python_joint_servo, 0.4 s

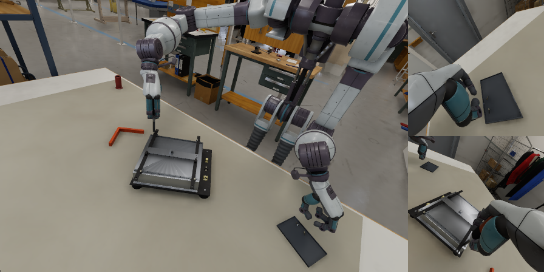R joints 48 71 -55 102 89 -48 -24, 604 -389 202, -2 0 -100, 70 71 -1, 22, tips 21 35 153, 33 76 154, 8 78 154. L joints 5 -1 1 114 -38 -100 67, 494 322 54, 1 0 -100, -20 -98 -1, 1, tips 24 -42 133, 27 -74 135, 9 -54 92. Torso joints 570. Base. Camera 1074 167 652, -68 -42 -60, -61 78 15
right.servo_j([0.838, 1.242, -0.959, 1.781, 1.546, -0.838, -0.424])
right.gripper.move(0.022)
right.move_thumb(0.021, 0.035, 0.153)
right.move_index(0.033, 0.076, 0.154)
right.move_middle(0.008, 0.078, 0.154)
left.servo_j([0.084, -0.015, 0.011, 1.985, -0.658, -1.737, 1.171])
left.gripper.move(0.001)
left.move_thumb(0.024, -0.042, 0.133)
left.move_index(0.027, -0.074, 0.135)
left.move_middle(0.009, -0.054, 0.092)
torso.move(0.570)
base.move(0.000, 0.000, 0.000)

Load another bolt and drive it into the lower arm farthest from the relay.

right.servo_j([0.834, 1.242, -0.960, 1.780, 1.545, -0.834, -0.426])
right.gripper.move(0.007)
right.move_thumb(0.022, 0.060, 0.145)
right.move_index(0.032, 0.067, 0.151)
right.move_middle(0.008, 0.066, 0.149)
left.move_thumb(0.025, -0.042, 0.133)
